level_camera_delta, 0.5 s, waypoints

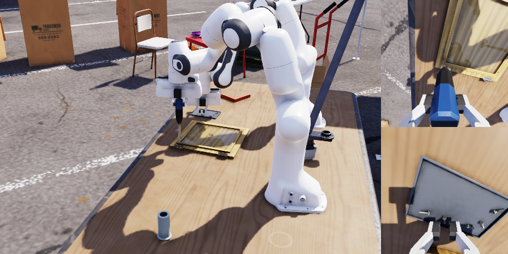R 59 871 2062, 0 100 0, 100 0 5, 13. L -53 694 1725, 0 100 1, 99 0 -10, 32. Camera 901, 0 43 91, 100 0 0

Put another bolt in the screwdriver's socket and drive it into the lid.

R500511501 L500503500499501499468
